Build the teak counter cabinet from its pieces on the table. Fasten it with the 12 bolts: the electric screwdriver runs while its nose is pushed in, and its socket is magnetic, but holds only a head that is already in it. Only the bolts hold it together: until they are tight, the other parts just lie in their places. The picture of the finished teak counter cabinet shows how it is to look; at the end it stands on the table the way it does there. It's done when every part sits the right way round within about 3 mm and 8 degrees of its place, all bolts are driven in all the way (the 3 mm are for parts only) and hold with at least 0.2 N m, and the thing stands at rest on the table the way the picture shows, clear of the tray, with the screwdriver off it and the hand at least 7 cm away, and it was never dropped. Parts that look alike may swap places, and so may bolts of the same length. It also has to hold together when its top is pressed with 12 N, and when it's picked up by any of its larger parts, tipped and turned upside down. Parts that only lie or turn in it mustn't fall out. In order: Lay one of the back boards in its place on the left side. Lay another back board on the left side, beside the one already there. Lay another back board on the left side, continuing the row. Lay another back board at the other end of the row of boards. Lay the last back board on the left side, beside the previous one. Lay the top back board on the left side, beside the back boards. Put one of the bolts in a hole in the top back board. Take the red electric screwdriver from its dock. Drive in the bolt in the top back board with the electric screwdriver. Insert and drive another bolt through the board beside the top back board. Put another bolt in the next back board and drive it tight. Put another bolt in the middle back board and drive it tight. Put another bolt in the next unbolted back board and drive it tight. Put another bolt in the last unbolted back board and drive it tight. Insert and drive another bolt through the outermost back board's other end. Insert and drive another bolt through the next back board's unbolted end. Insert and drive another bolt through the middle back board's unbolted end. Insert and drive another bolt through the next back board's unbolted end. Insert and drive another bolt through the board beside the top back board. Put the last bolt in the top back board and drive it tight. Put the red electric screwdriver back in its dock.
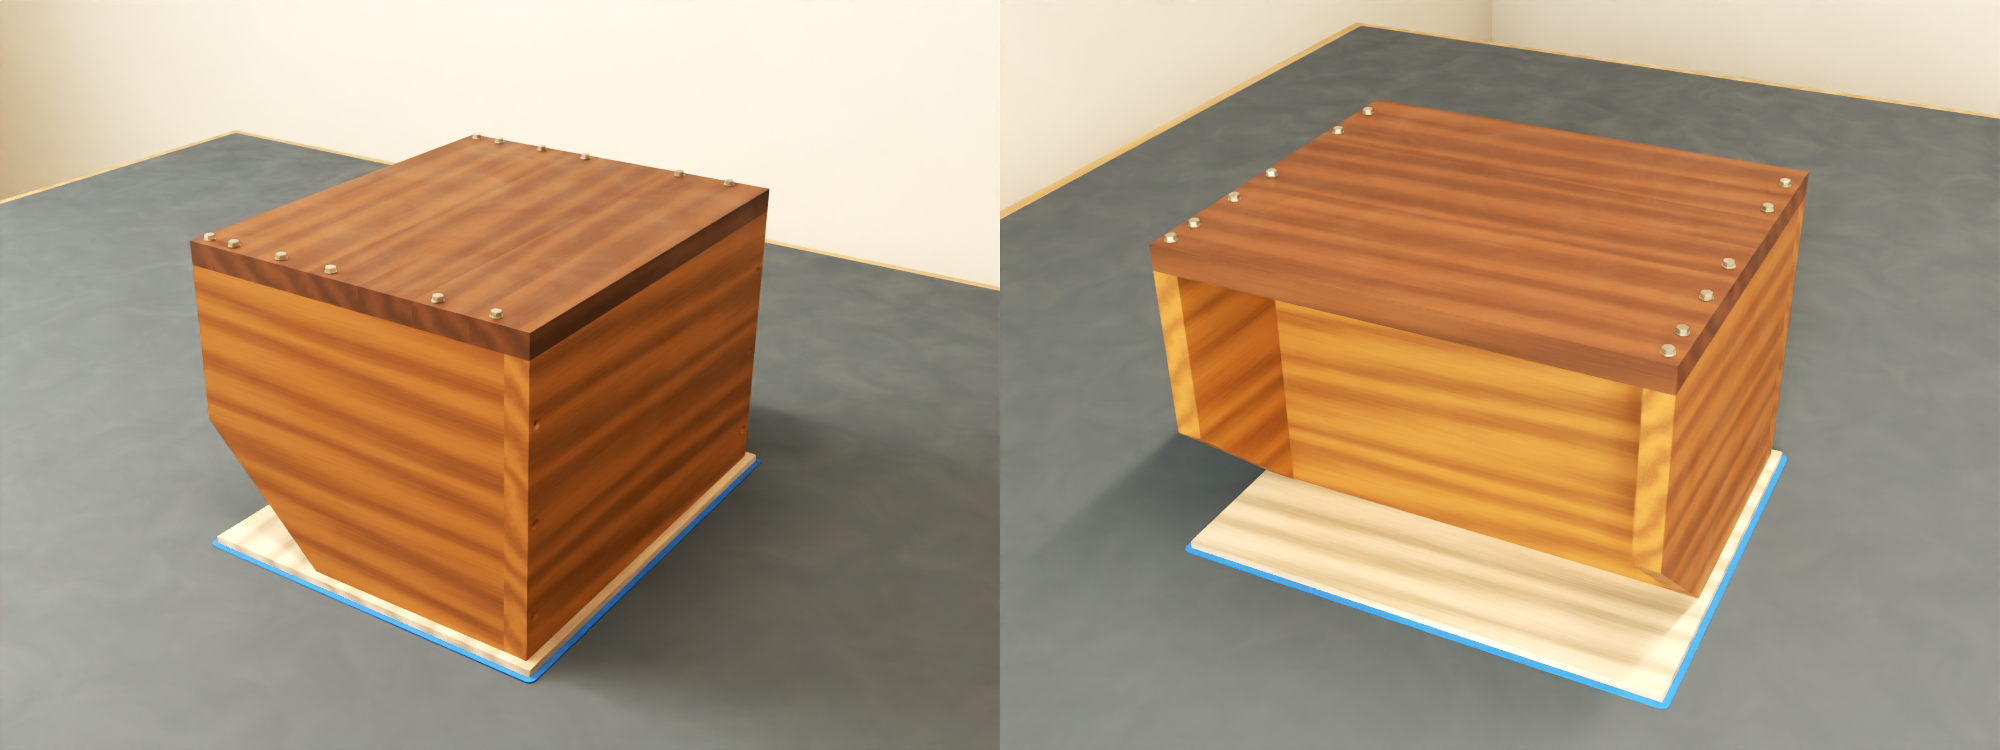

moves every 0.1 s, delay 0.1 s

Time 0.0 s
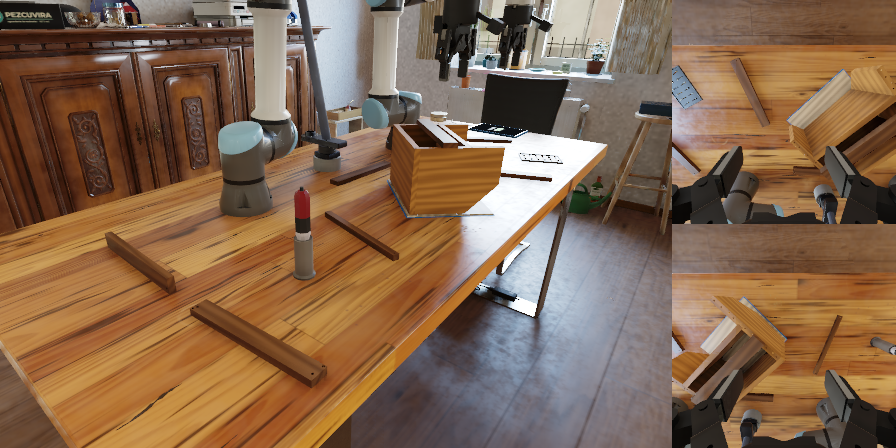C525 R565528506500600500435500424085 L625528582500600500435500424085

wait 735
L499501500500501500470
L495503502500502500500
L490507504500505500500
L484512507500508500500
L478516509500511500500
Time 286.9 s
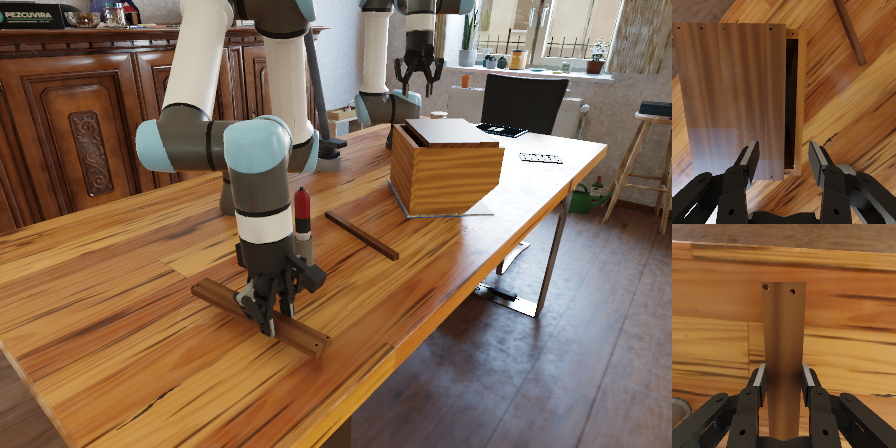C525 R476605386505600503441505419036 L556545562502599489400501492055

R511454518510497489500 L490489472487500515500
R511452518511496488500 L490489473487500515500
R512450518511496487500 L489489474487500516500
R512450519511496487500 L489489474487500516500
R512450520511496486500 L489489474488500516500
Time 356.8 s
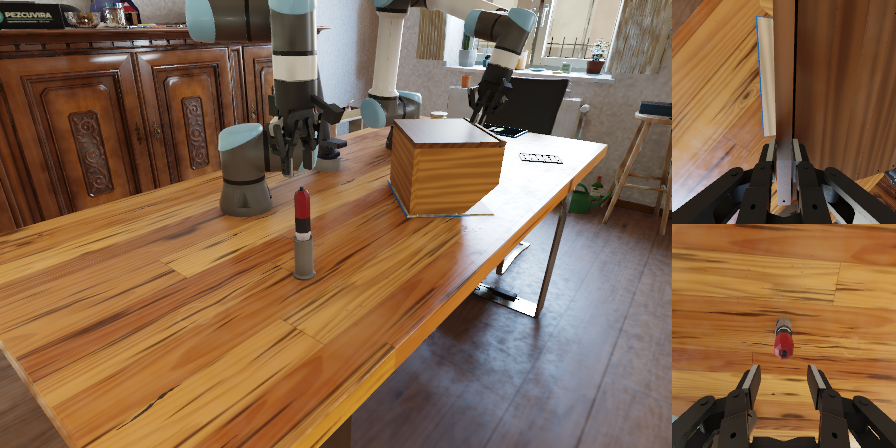C525 R481561446500600500441500419052 L605566573472596498404472494016

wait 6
L500500500500500500514
L501500500500500500510
hold
hold
hold
L500498499
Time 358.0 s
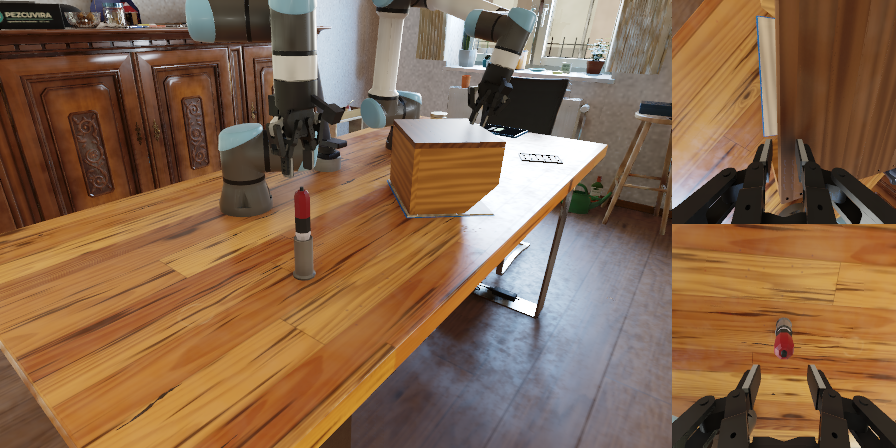C525 R481561446500600500441500419052 L605566573472596498404472494026

L500495499500500500509
L500488500
L500479501
L500471500
L500466500
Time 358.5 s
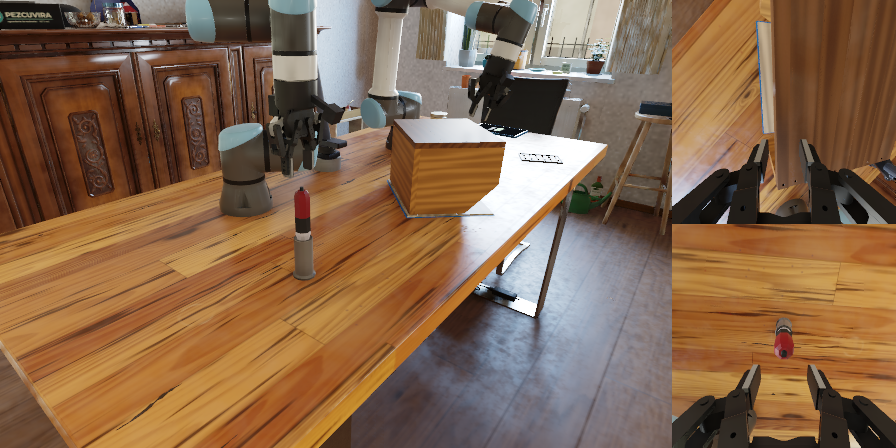C525 R481561446500600500441500419052 L605559573472596498404472494035

L500470500
L499479500
L499489500
hold
L500499500
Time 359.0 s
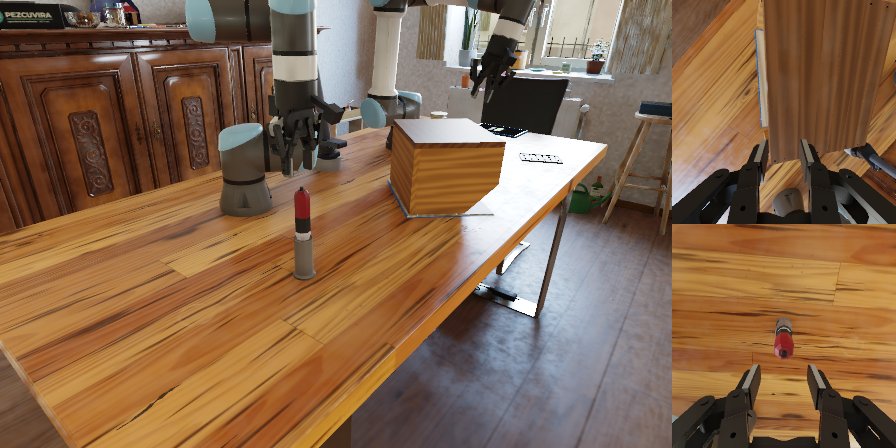C525 R481561446500600500441500419052 L605547573472596498404472494035

hold
hold
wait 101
L501500500500500500478
L504502503
L507504506500501499500
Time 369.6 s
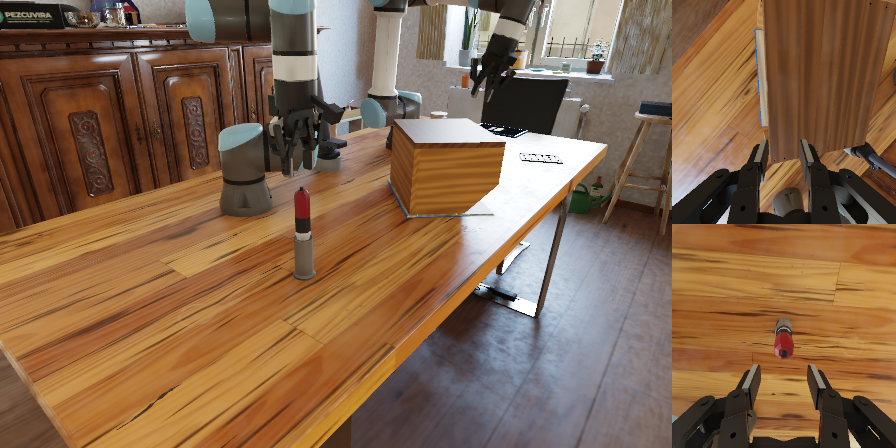C525 R481561446500600500441500419052 L605547573472596498404472494035

L513506511
L519509516500502498500
L526512522500503498500
L531514526500503497500
L533517528500503496500
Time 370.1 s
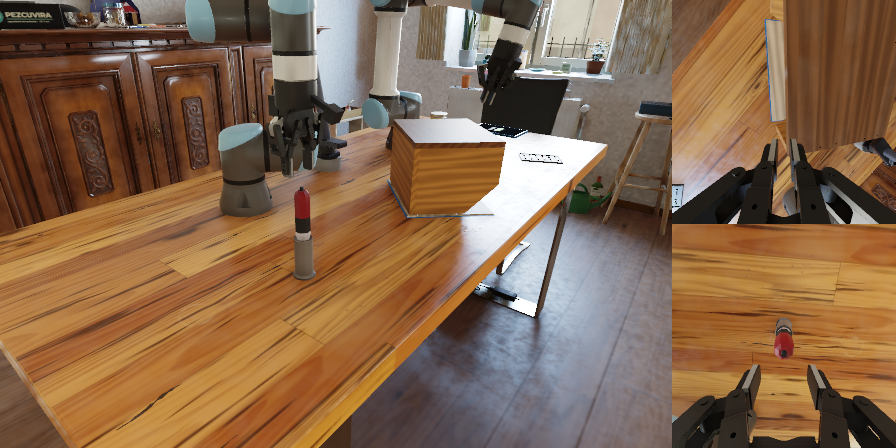C525 R481561446500600500441500419052 L613551580474597498403474497013

L535519530500504496500
L536519530500504496500
L537517530500504496500
L537516531500504496500
L537517532500503496500
